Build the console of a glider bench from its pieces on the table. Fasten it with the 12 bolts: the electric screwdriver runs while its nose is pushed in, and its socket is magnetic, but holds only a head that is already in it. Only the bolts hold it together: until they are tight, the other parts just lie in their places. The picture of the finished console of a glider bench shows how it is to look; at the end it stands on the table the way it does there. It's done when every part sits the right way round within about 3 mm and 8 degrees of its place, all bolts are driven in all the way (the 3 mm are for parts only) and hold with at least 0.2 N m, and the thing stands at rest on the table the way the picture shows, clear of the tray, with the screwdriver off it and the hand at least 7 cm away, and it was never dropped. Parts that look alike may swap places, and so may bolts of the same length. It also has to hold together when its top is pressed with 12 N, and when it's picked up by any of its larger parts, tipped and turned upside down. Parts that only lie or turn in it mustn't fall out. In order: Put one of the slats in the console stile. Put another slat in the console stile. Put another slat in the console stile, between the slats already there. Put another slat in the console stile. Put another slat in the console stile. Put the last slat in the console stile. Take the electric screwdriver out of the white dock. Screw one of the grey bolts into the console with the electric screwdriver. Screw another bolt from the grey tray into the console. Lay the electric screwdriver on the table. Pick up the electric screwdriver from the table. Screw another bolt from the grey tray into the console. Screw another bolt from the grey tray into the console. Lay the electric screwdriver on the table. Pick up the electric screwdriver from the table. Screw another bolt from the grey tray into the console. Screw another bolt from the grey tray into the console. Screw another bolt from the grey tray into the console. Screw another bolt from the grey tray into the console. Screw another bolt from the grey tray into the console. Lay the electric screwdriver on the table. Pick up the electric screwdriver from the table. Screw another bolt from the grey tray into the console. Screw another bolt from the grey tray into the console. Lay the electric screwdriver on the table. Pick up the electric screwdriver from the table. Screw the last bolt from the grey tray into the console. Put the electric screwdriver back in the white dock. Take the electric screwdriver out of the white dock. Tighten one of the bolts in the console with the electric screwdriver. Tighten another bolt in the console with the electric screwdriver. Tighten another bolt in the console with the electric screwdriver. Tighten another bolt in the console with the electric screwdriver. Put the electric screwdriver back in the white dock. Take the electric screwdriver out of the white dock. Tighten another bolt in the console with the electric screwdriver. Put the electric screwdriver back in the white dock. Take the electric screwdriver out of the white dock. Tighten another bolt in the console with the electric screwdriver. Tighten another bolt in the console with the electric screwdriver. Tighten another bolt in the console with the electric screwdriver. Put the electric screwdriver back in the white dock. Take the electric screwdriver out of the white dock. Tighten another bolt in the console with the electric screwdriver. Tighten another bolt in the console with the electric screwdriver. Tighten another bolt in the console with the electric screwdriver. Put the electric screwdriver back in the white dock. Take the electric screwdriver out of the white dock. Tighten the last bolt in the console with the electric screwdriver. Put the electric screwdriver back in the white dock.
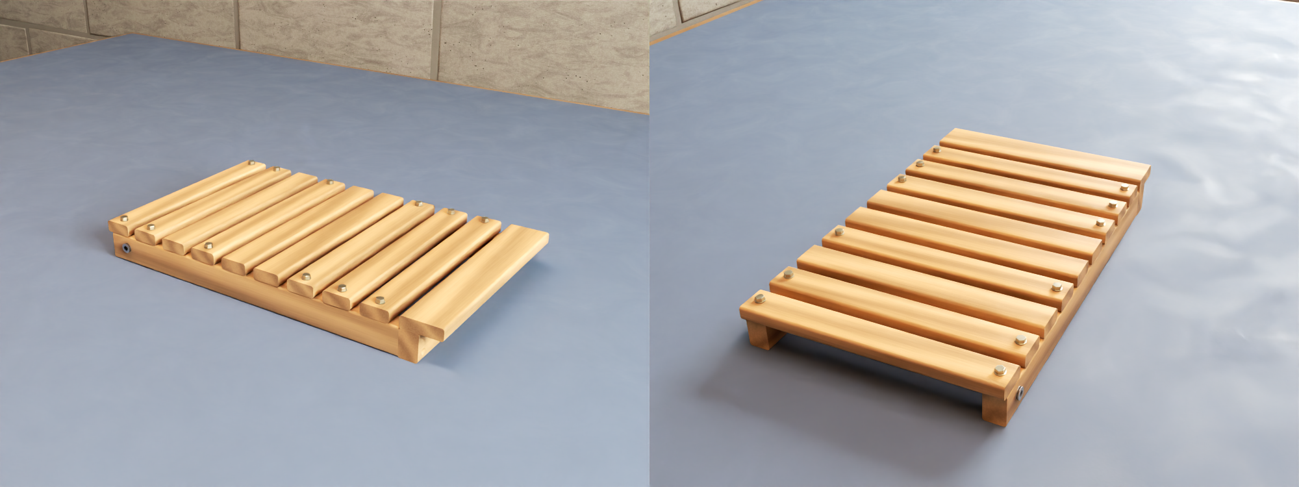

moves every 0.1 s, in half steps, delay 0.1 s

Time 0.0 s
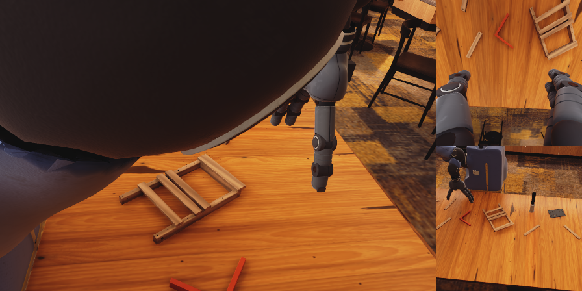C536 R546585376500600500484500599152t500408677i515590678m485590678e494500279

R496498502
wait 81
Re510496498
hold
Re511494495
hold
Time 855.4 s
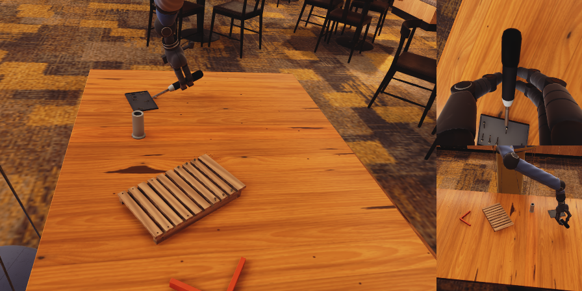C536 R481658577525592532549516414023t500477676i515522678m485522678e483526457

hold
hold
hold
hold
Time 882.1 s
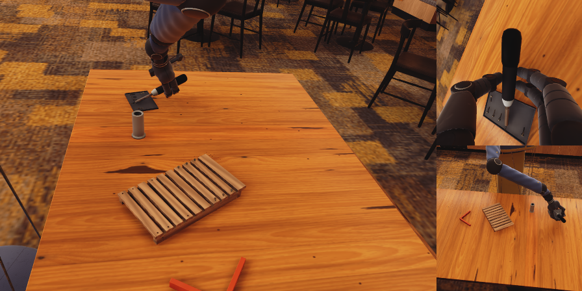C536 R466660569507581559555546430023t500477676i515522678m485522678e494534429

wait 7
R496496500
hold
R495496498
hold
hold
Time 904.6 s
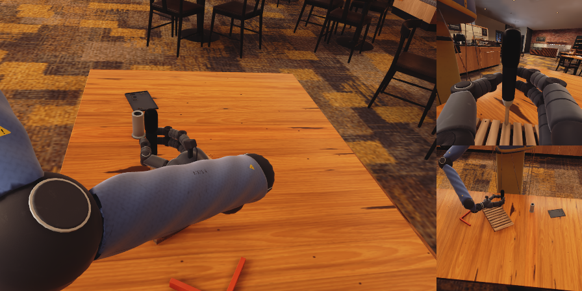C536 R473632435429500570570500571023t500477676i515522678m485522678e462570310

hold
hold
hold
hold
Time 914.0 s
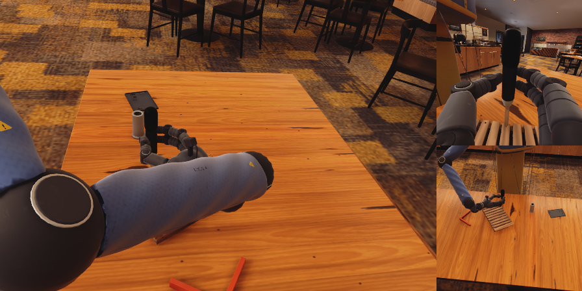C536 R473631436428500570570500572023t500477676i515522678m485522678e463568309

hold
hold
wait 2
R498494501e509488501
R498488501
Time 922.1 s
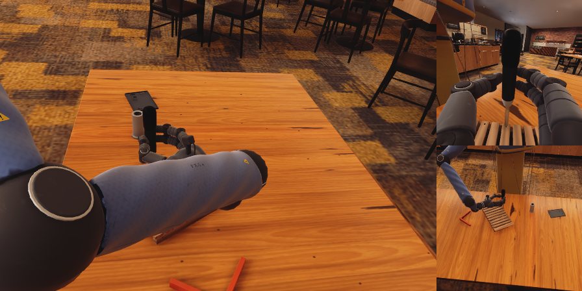C536 R472631437429502570570500571023t500477676i515522678m485522678e464564307

R496498500
R497500499
hold
hold
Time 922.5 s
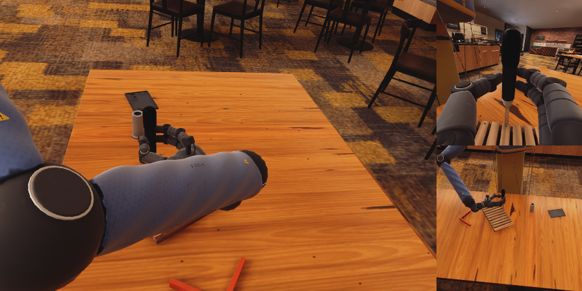C536 R472631436429501571571499571023t500477676i515522678m485522678e464564307

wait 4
R499498503
R502498504
R504498505
R502496504
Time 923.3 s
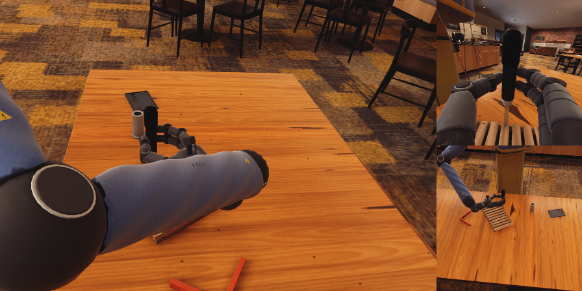C536 R473631437429501570570500571023t500477676i515522678m485522678e465564308

R495496498m500483494
R486496493
R485496491
R489496494
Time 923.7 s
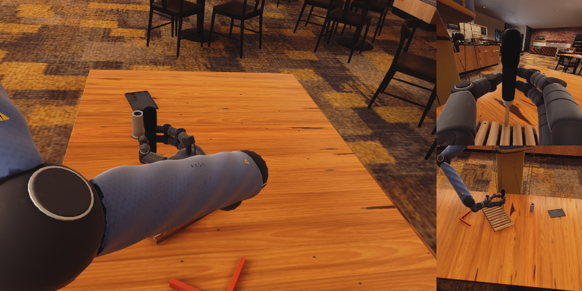C536 R472631436429502571571500571023t500477676i515522678m485523678e464564307

R496496502
R505496511
R508496514
R504496509
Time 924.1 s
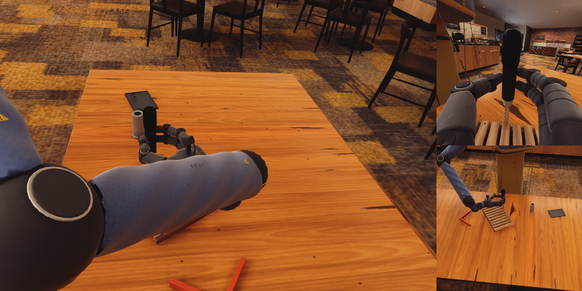C536 R472631437429502571571499571023t500477676i515522678m485522678e464564307

R496496500
R485496491
R483496490
hold
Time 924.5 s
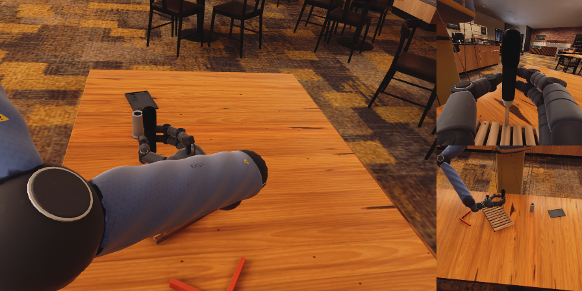C536 R472631436429502571571500571023t500477676i515522678m485523678e464564307

R499498503
R507498510
R508496514
hold
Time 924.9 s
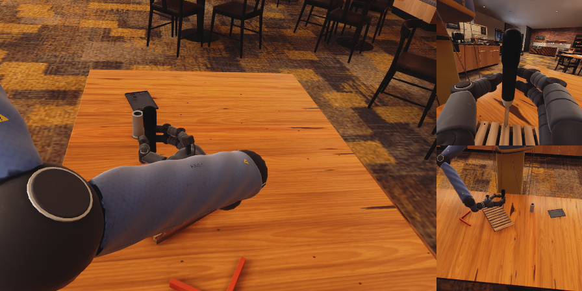C536 R473631437429502570570500571023t500477676i515522678m485522678e464565308

R496496500
R485496491
R483496490
hold
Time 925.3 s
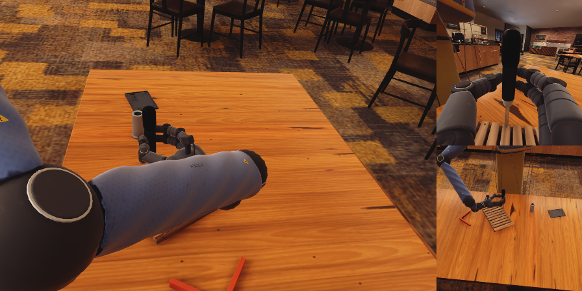C536 R471631436429502571571500571023t500477676i515522678m485523678e463564306

R496496502
R504496505
R504498505
hold
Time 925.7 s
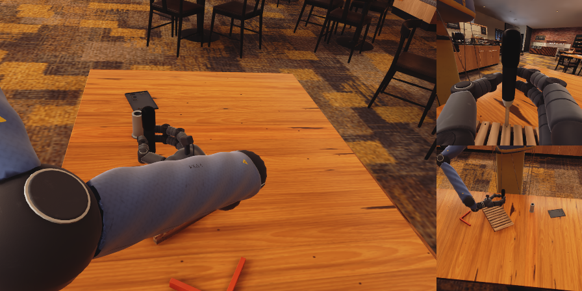C536 R472631436429502571571499571023t500477676i515522678m485522678e464564306

R496496502
hold
hold
Re481550521
hold
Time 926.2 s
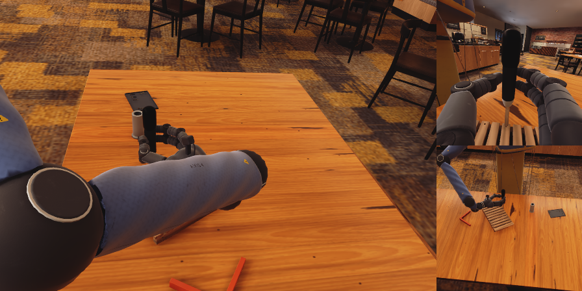C536 R472631436429502570570500571023t500477676i515522678m485522678e464564307

R496500500
R498502501e515490509
R496506502
R498506501e516488506
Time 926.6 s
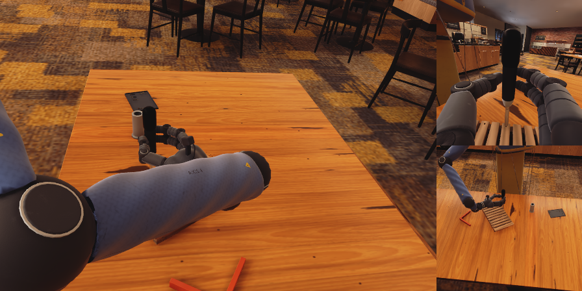C536 R472632437429502571571500571023t500477676i515522678m485522678e461570309

R496506500
hold
hold
hold
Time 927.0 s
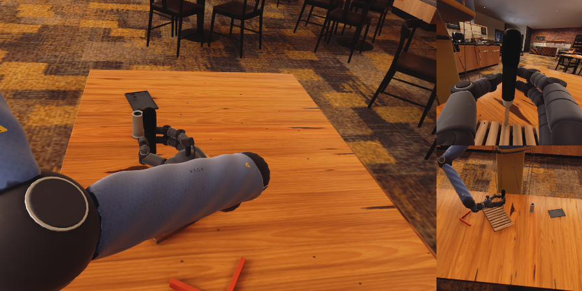C536 R472633437429501570570500571023t500477676i515522678m485522678e462569309

hold
hold
hold
hold
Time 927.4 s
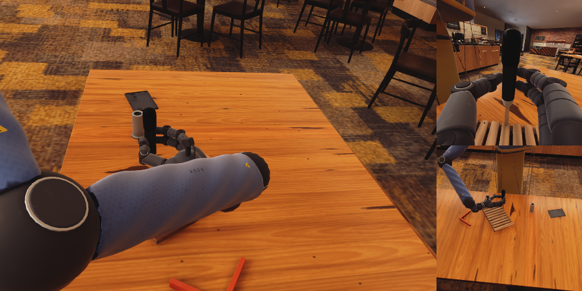C536 R472633437429501570570500571023t500477676i515522678m485522678e462569309

hold
hold
hold
hold
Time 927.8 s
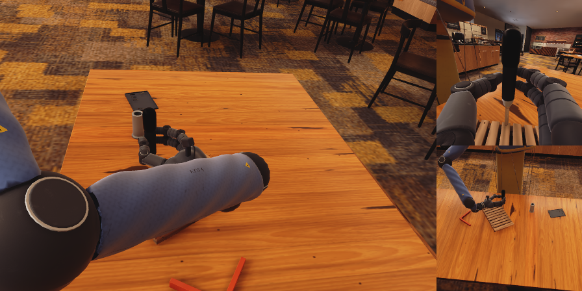C536 R472633437429501570570500571023t500477676i515522678m485522678e462569309

hold
hold
hold
hold
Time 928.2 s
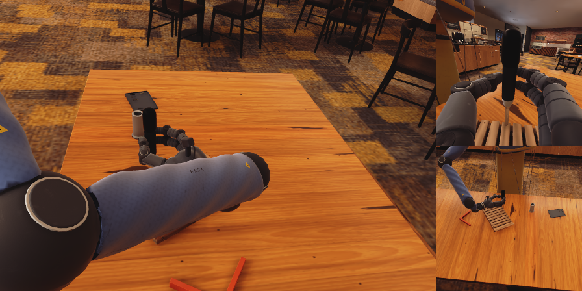C536 R472633437429501570570500571023t500477676i515522678m485522678e462569309

hold
hold
hold
hold
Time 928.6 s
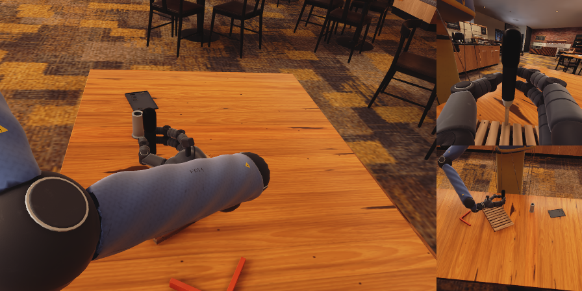C536 R472633437429501570570500571023t500477676i515522678m485522678e462569309

hold
hold
hold
hold
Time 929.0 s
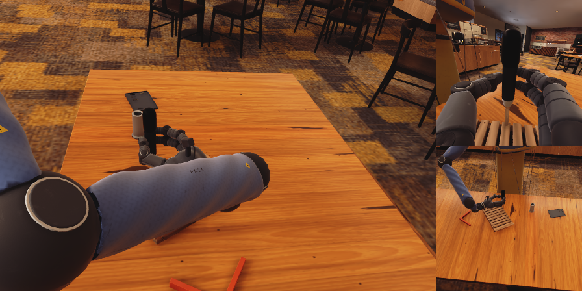C536 R472633437429501570570500571023t500477676i515522678m485522678e462569309

hold
hold
hold
hold
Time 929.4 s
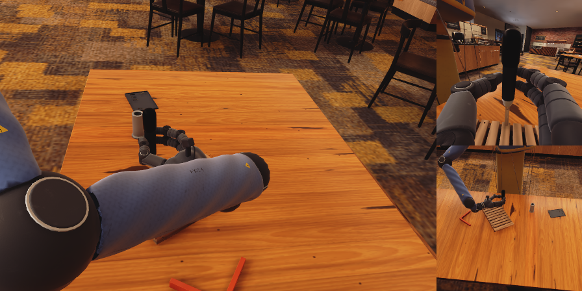C536 R472633437429501570570500571023t500477676i515522678m485522678e462569309

hold
R493498505497500497500
R487496510492500492500
R482494514489500489500
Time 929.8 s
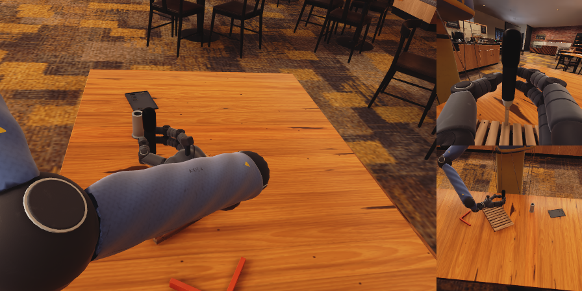C536 R471633438429505570570500571023t500477676i515522678m485522678e461568308

R480496515488500488500
R482496514487500486500
R482498514486500487500
R482498514486502487500
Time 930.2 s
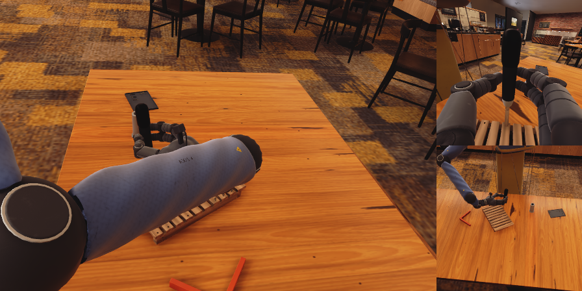C536 R468633440430517569570500571023t500477676i515522678m485522678e460567305

R481498517488502488500
R481500517488500488500
R481500517486500487500
R483500516486500487500
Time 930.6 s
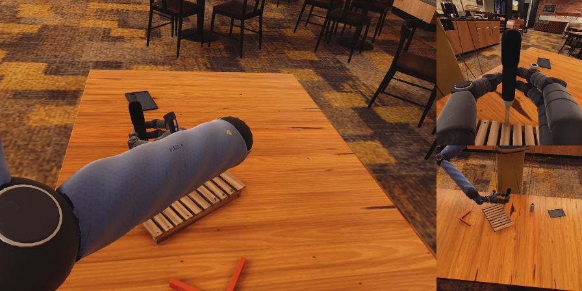C536 R464633444433532566570500571023t500477676i515522678m485523678e459565302

R482500514487500486500
R482494514488500488500
R484486513489500489500
R489484509492500492500
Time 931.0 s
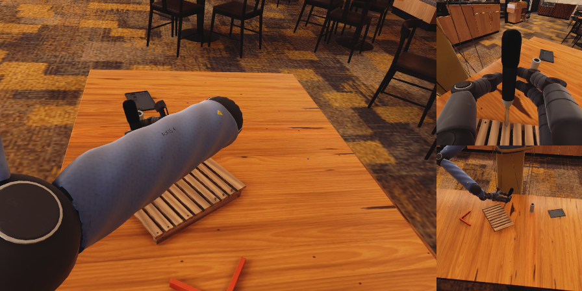C536 R461633447436544563570500571023t500477676i515522678m485522678e460564302

Ri500482494
R496494502499500498500
hold
hold
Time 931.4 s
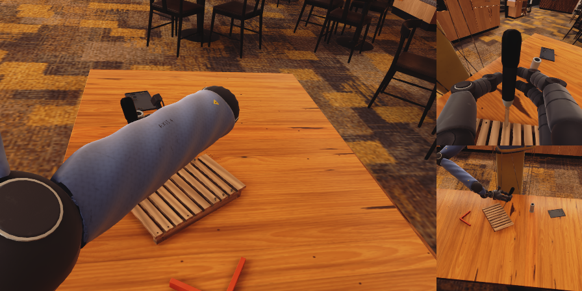C536 R460633448437547562570500571023t500477676i515522678m485522678e460563302

Rm500482493
hold
hold
hold
hold
hold
hold
hold
hold
hold
hold
hold
hold
hold
R498496501
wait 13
R498494501
R496476502
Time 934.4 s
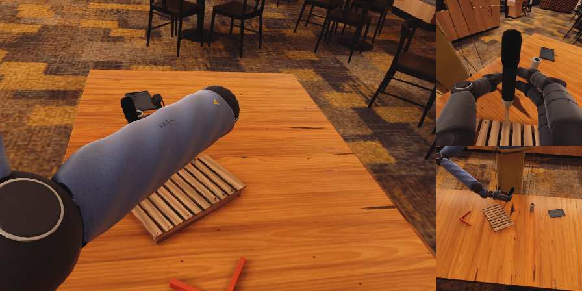C536 R460633448437547562570500571023t500477676i515522678m485522678e460563302

R493454505
R484434520501496493500
R473424538503492488500
R458444559504488483500e528502536
